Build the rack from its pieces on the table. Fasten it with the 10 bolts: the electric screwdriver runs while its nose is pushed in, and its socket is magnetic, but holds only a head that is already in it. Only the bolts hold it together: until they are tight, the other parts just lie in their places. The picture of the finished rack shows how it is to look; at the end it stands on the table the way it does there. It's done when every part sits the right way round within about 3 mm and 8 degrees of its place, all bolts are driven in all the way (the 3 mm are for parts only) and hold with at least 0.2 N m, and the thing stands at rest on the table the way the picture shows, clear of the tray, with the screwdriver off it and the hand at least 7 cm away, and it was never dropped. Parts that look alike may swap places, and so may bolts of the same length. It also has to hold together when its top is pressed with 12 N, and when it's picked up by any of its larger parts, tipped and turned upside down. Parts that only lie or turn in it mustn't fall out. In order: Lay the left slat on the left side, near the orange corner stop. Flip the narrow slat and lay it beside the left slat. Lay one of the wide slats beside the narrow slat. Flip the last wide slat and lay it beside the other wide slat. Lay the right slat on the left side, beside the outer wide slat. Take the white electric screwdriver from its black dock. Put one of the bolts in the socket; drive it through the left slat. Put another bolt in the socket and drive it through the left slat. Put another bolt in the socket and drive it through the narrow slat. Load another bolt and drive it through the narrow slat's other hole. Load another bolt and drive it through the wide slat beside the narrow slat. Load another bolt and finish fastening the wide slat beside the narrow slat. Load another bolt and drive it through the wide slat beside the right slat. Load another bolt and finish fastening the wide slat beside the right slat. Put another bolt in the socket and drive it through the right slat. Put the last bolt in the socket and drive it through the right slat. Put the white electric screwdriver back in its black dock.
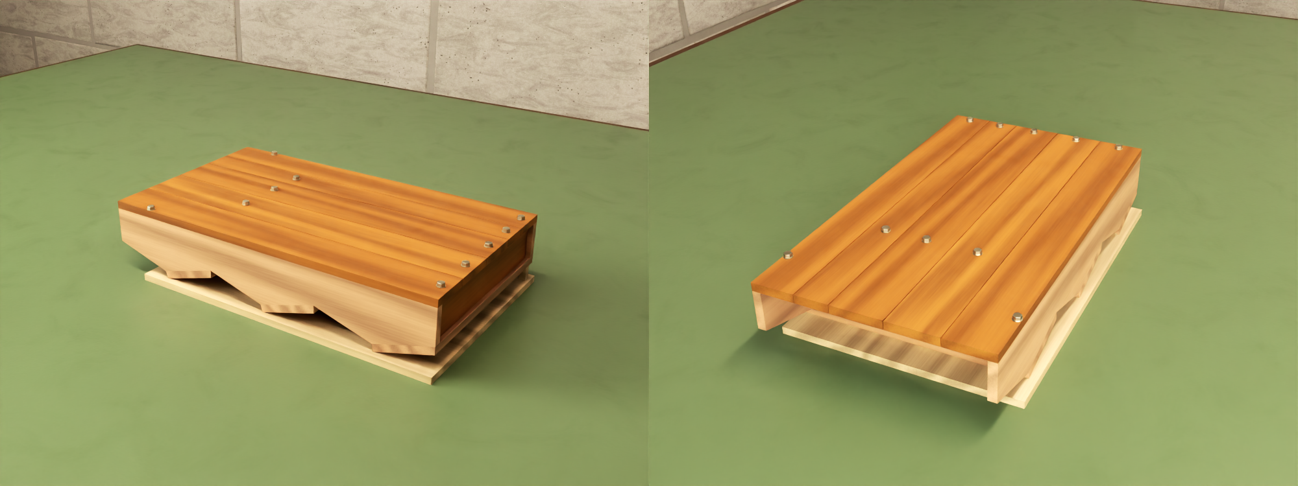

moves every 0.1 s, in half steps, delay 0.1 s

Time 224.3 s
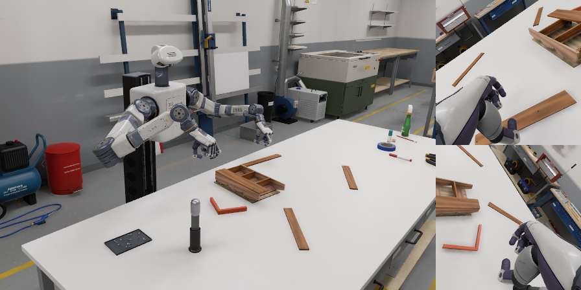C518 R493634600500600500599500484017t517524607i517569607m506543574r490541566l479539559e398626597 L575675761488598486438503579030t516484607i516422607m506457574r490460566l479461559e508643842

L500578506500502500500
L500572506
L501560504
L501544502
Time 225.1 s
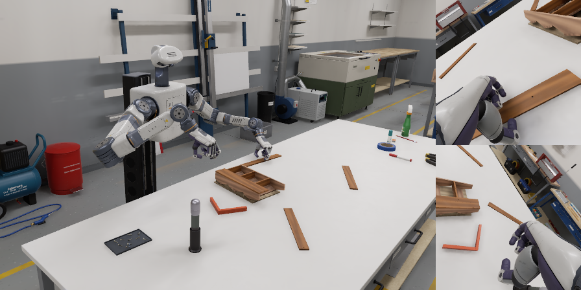C518 R493634600500600500599500484017t517524607i517569607m506543574r490541566l479539559e398626597 L576696762488598486439503579030t516484607i516422607m506457574r490460566l479461559e504652839

hold
L500500500
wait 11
L499502498
L499506498
L499510498
L499512498
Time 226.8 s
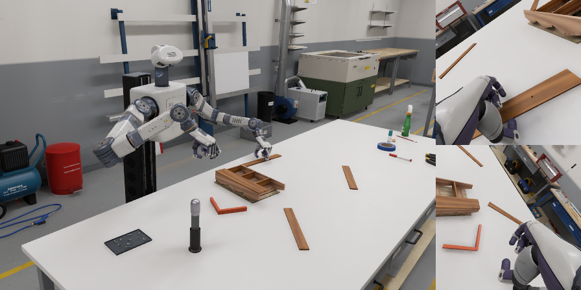C518 R493634600500600500599500484017t517524607i517569607m506543574r490541566l479539559e398626597 L576696762488598486439504579030t516484607i516422607m506457574r490460566l479461559e504652838

L499512498
L498512501
L498512501
L500512500
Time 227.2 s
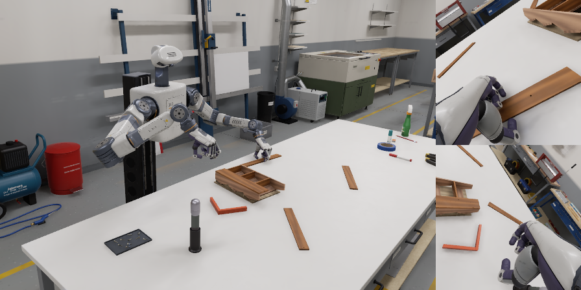C518 R493634600500600500599500484017t517524607i517569607m506543574r490541566l479539559e398626597 L576698762488598486439504579030t516484607i516422607m506457574r490460566l479461559e503653838

L500500500
hold
hold
hold
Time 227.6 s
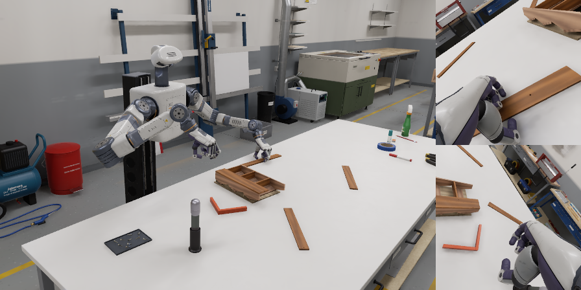C518 R493634600500600500599500484017t517524607i517569607m506543574r490541566l479539559e398626597 L576699762488598487439503579030t516484607i516422607m506457574r490460566l479461559e503653838

hold
hold
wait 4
Lt500499501i500502500
Lt500493499i501507498m500500498r500500498l500500499
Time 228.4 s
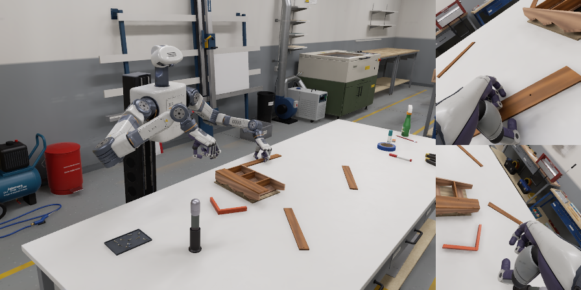C518 R493634600500600500599500484017t517524607i517569607m506543574r490541566l479539559e398626597 L576699762488598486439504579030t516484607i516422607m506457574r490460566l479461559e503653838

Lt501487497i502513496m500500497r500500497l500500497
L500502500t502481494i503517494m500500497r500500497l501500497
L500502500t501489496i501511497m500500497r500500497l501499497
L500504500t501486496i502513496m500500497r500500497l501499498
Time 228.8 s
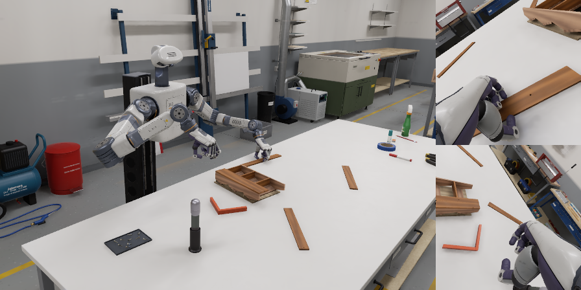C518 R493634600500600500599500484017t517524607i517569607m506543574r490541566l479539559e398626597 L576699762488598486439504579021t516478606i517428606m506457571r490460563l479461556e503653838

L500506500m500500497r500500497l500500498
L500508500t501488496i502511497m500500497r500499497l500500498
L500508500500500500500t501491497i501508498m500500497l500500498
Lt500494498i500506499m500500497r500499497l500499498
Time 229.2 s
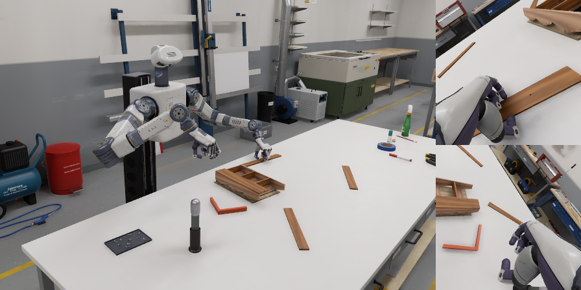C518 R493634600500600500599500484017t517524607i517569607m506543574r490541566l479539559e398626597 L576698762488598486439504579021t517478607i517429606m506456567r490459559l479460553e503653838

L500506500t500489497i501510498r500499498
Lt501483495i502515495m500499498l500499499
Li503516494r500499499
Lt501482494r500499499l500499499
Lm500499499r500499499
Li502517493
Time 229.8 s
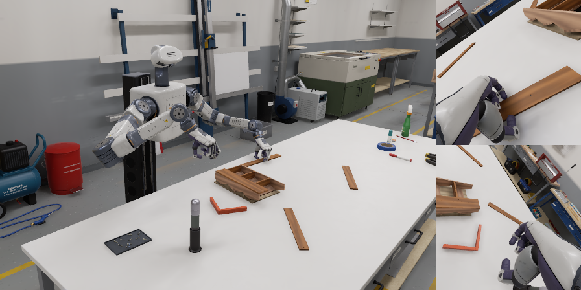C518 R493634600500600500599500484017t517524607i517569607m506543574r490541566l479539559e398626597 L576698762489598486439504579022t516479607i517429607m506455563r490457556l479458551e503653838

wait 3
Le504492505
hold
hold
Li503517493
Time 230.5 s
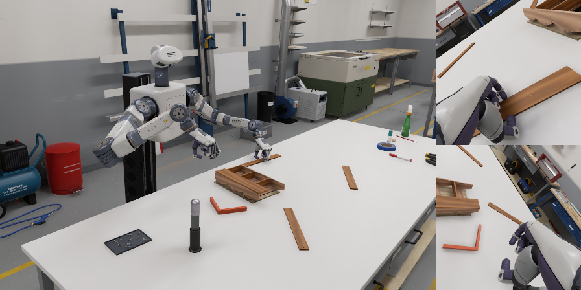C518 R493634600500600500599500484017t517524607i517569607m506543574r490541566l479539559e398626597 L576698762488598486439504579022t516479607i517429607m506455563r490457556l479458551e504652839

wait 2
L500504500
L500500500
L500494500
L500480500
L501466502
L501452502
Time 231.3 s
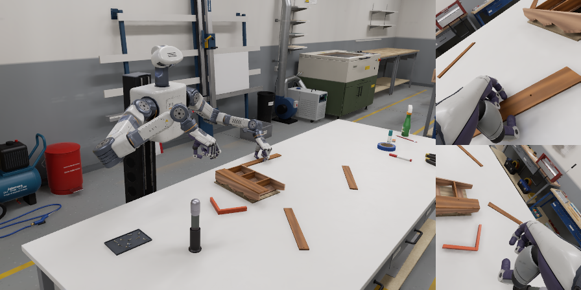C518 R493634600500600500599500484017t517524607i517569607m506543574r490541566l479539559e398626597 L576697762488598486439504579022t516479607i517429607m506455563r490457556l479458551e504651839

L502444499
L505438496500496500500
L509438495500492500500
L518446491500480500500
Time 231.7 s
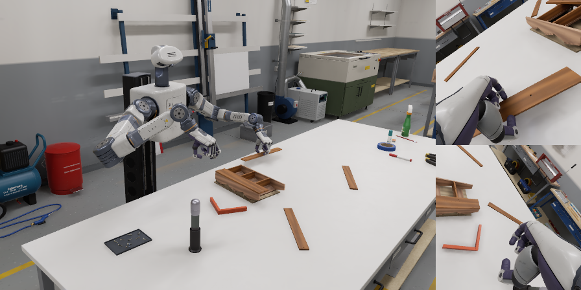C518 R493634600500600500599500484017t517524607i517569607m506543574r490541566l479539559e398626597 L576687762488598486438504579022t516479607i517429607m506455563r490457556l479458551e506646841

L532456487500468500500
L544468479500452500500
L553476474500442500500
L560480470500434500500
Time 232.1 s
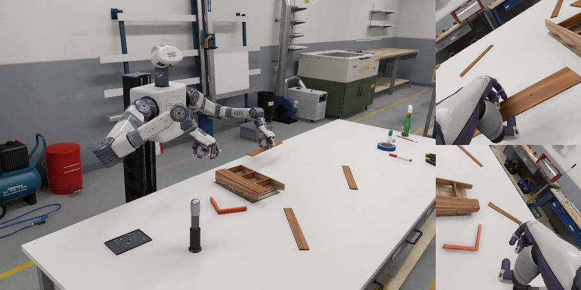C518 R493634600500600500599500484017t517524607i517569607m506543574r490541566l479539559e398626597 L582678760491598484424503565022t516479607i517429607m506455563r490457556l479458551e510644840

L564484471500432500500
L564488469500432500500
L563488467502432499500
L563486465502430499500i503517492
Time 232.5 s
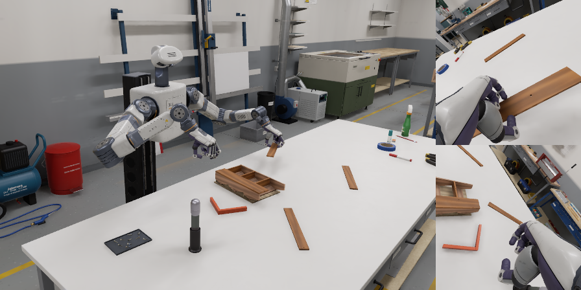C518 R493634600500600500599500484017t517524607i517569607m506543574r490541566l479539559e398626597 L594675754498598482403503526022t516479607i517429607m506455563r490457556l479458551e518651829

L563482467502430499500
L563484467500432500500
L563484467500432500500
L556488469502438499500
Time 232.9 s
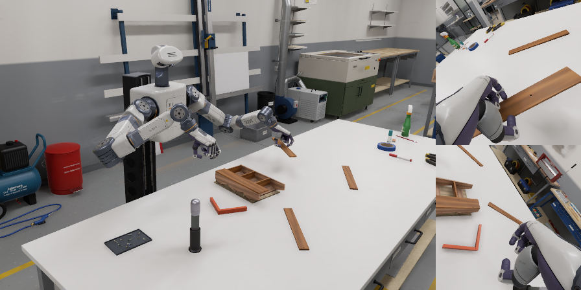C518 R493634600500600500599500484017t517524607i517569607m506543574r490541566l479539559e398626597 L607671748506598483402503480022t516479607i517429607m506455563r490457556l479458551e528656809

L548490473502444499500
L538494481502456499500
L529496485502470499500
L517498493502484499500
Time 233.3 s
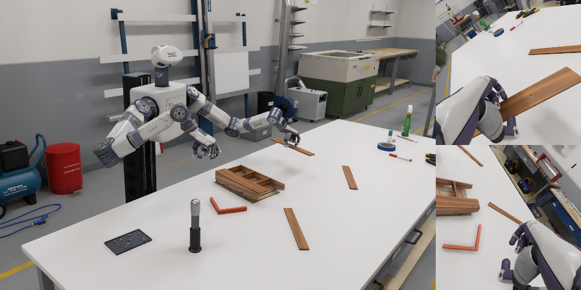C518 R493634600500600500599500484017t517524607i517569607m506543574r490541566l479539559e398626597 L617669743512598487417503445022t516479607i517429607m506455563r490457556l479458551e536655790

hold
hold
L500500500500500500500
hold
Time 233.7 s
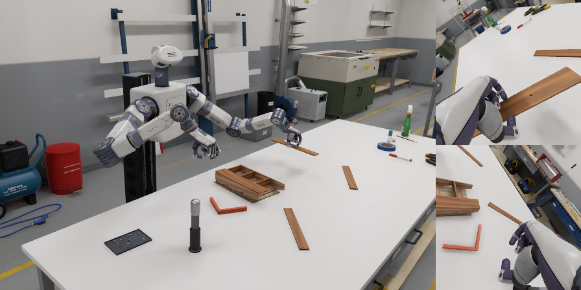C518 R493634600500600500599500484017t517524607i517569607m506543574r490541566l479539559e398626597 L620669742513598489421504439022t516479607i517429607m506455563r490457556l479458551e538654786

Lt500482494
hold
hold
hold
B499496500
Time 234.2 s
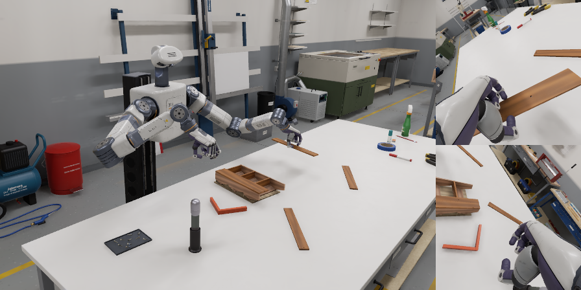C518 R493634600500600500599500484017t517524607i517569607m506543574r490541566l479539559e398626597 L620669742513598489421503439022t515479607i517429607m506455563r490457556l479458551e538654786

B497488500
B494477500
B492467500
B489459500
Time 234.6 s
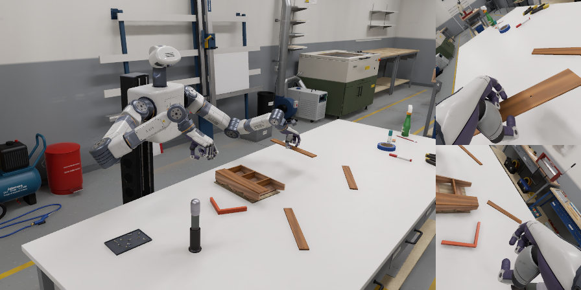C518 R489633596500600500599500484017t517524607i517569607m506543574r490541566l479539559e395626593 L615669738513598488421503439022t515479608i517429607m506455563r490457556l479458551e535654783

B487451500
B485444501
B484438501
B483434501
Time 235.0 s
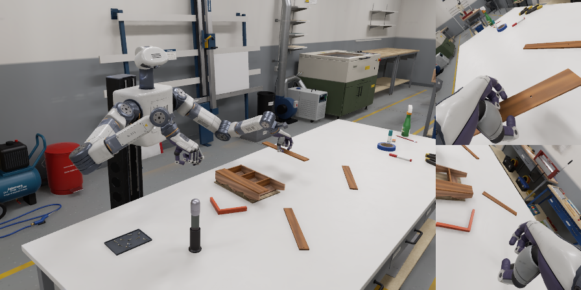C518 R474634581500600500599500484017t517524607i517569607m506543574r490541566l479539559e381626579 L600669722513598488421503439022t515479608i517429607m506455563r490457556l479458551e521654768

B482432500
B481431500
B482432500
B482432501
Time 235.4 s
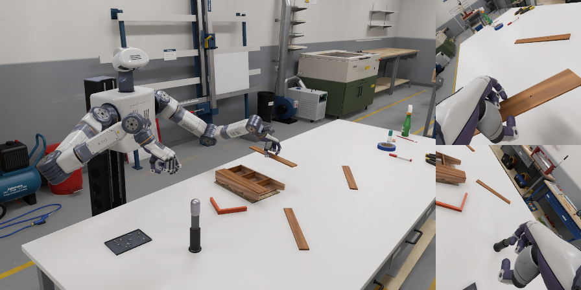C518 R453634559500600500599500484017t517524607i517569607m506543574r490541566l479539559e361626558 L579669701513598489421504439022t515479608i517429607m506455563r490457556l479458551e500654748

B483436500
L500500500 B484440500
Lt502481494 B486447500
B488454501
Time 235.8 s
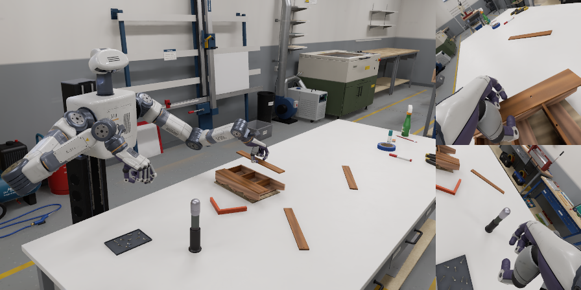C518 R434634539500600500599500484017t517524607i517569607m506543574r490541566l479539559e341626538 L560668681513598489421504438022t515479608i517429607m506455563r490457556l479458551e481654728

Lt502481493 B490462501
B492471500
B495480500
B497490500
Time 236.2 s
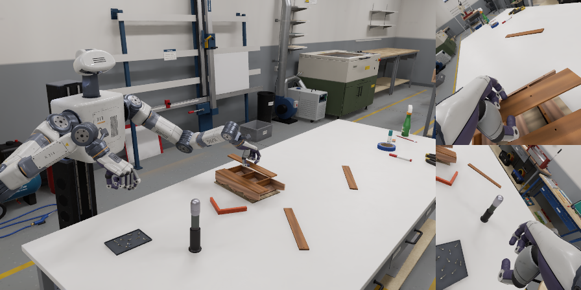C518 R424634528500600500599500485017t517524607i517569607m506543574r490541566l479539559e330626526 L550668670514598489421504438022t516478608i517429607m506455563r490457556l479458551e469654715

hold
hold
hold
hold
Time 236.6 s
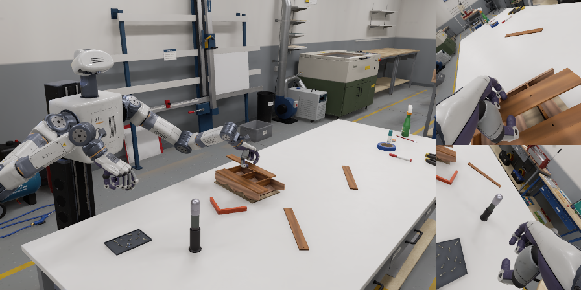C518 R423633528500600500599500485017t517524607i517569607m506543574r490541566l479539559e328626524 L549669670513598488421503438022t516478608i517429607m506455563r490457556l479458551e467654714

hold
hold
hold
hold
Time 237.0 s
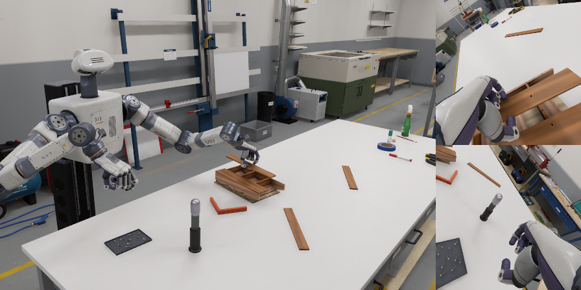C518 R423634528500600500599500485017t517524607i517569607m506543574r490541566l479539559e328626524 L549669669513598489421504438022t516478608i517429607m506455563r490457556l479458551e467654714

hold
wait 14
L500502500
L502512499
L504526499498500499500
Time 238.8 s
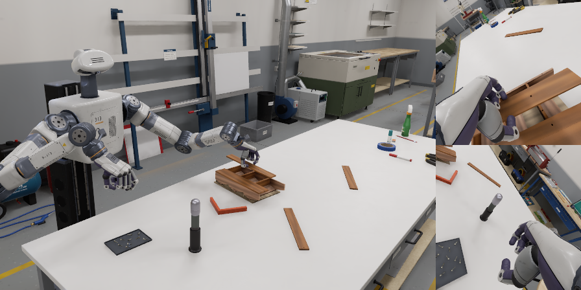C518 R423634528500600500599500485017t517524607i517569607m506543574r490541566l479539559e328626524 L549669669513598489421504438022t516478608i517429607m506455563r490457556l479458551e467654714

L505544496496500499500
L505554494496500499500
L507552496496500499500
L505542496
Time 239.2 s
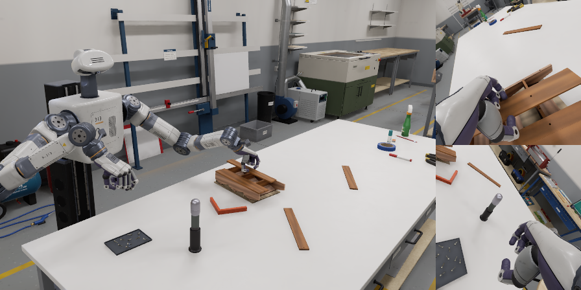C518 R423634528500600500599500485017t517524607i517569607m506543574r490541566l479539559e328626524 L550676669514598487421502438022t516478608i517429607m506455563r490457556l479458551e465657714

L504528501
L500518500
L501510502
L500506500
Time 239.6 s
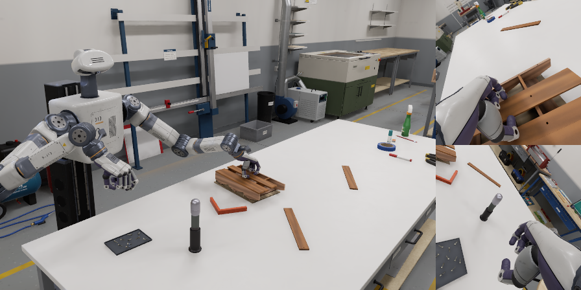C518 R423634528500600500599500485017t517524607i517569607m506543574r490541566l479539559e328626524 L551683669514598485421502438022t516478608i517429607m506455563r490457556l479458551e463659714

hold
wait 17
L501502502
Lt502483494i503515493
L501504502498500501500t500492498i501507498
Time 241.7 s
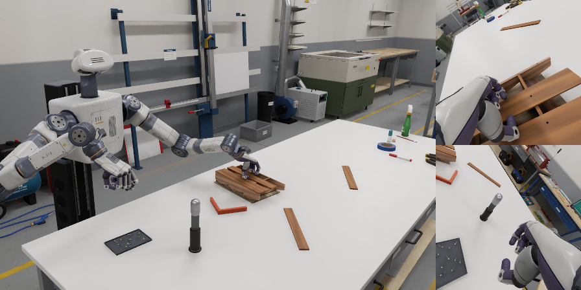C518 R423634528500600500599500485017t517524607i517569607m506543574r490541566l479539559e328626524 L551683669514598485421502438022t516478608i517429607m506455563r490457556l479458551e463659714

Lt499500500i500499500
Lt499503500i499497500
Lt497505500i499496500
L500502500
